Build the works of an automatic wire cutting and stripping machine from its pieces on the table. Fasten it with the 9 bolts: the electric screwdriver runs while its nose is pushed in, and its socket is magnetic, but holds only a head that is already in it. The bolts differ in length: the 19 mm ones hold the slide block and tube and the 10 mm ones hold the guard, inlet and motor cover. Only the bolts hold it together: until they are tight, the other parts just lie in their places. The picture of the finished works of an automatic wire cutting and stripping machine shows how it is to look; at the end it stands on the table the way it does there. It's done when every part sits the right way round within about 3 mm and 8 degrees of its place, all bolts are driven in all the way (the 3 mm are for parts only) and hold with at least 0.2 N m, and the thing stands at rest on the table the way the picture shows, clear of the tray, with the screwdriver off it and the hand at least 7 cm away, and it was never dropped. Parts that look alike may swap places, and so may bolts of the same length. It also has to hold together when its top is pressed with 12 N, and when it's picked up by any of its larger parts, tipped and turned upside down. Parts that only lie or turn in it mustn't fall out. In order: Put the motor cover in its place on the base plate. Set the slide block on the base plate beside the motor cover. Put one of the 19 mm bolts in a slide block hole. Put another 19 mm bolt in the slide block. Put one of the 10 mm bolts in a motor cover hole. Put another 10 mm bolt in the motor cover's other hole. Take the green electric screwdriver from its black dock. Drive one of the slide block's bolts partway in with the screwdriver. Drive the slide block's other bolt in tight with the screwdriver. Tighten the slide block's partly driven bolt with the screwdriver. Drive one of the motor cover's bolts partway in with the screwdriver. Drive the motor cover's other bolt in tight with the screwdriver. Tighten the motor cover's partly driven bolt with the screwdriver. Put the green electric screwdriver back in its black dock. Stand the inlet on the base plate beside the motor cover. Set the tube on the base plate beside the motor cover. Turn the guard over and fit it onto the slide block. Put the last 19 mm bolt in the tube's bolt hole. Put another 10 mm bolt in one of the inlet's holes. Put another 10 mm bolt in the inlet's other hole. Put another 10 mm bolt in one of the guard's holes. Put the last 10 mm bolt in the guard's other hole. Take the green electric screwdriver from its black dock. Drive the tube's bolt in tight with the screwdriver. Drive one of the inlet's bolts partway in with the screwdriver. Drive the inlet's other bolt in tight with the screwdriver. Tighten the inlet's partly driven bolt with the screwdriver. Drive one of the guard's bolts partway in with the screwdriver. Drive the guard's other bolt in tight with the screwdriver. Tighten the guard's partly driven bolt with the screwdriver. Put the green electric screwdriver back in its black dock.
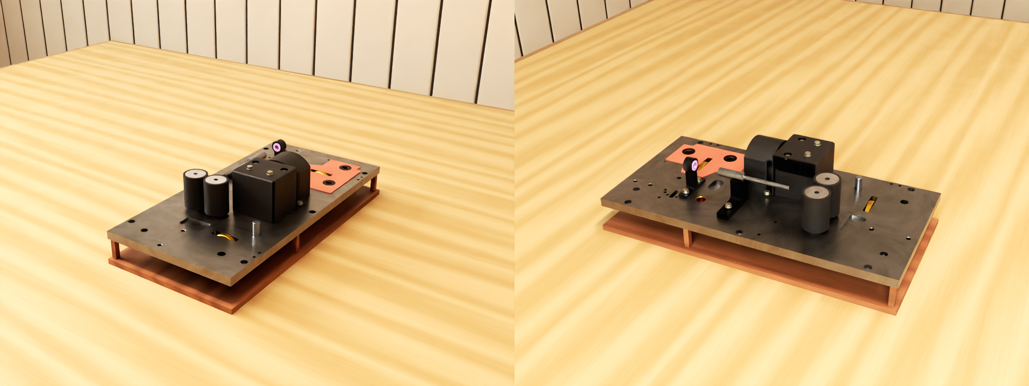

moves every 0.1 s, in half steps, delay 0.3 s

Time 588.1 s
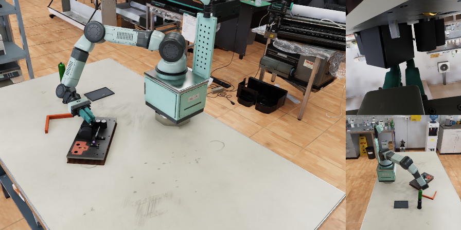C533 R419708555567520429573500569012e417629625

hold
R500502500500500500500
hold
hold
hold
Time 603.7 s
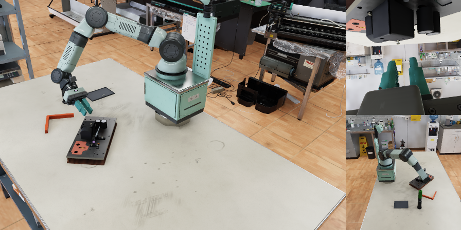C533 R415701558563548439565512575021e421608621

R503496490524478545500
R503498490524476543500
R503500490524476543500
R503498490524474543504
R500498492525474541500
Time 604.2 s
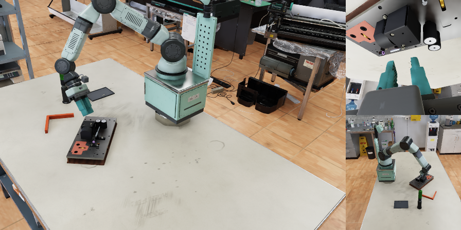C533 R416700555543582463541519589025e432588607

R501500490526474538500
R502506492523478532500
R502512494517484524500
R499518496512490516500
R498520499506494508500
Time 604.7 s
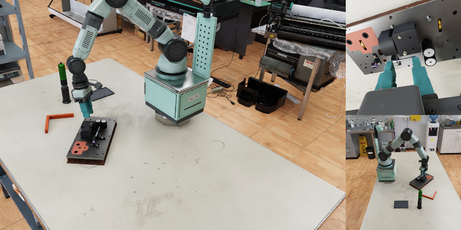C533 R417700552513599490512508599029e447576588

R500516500
R502510501
R500506500
hold
hold
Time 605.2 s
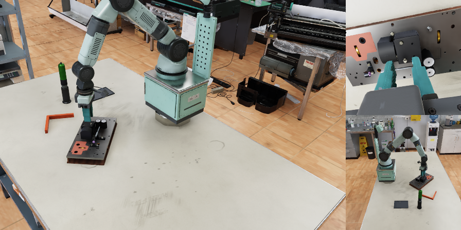C533 R417704551501600500503500600029e452577578

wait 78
R500500500500500500503
R500502500
R500506500501500503492
R502510501500500506500
R502512501500500508486
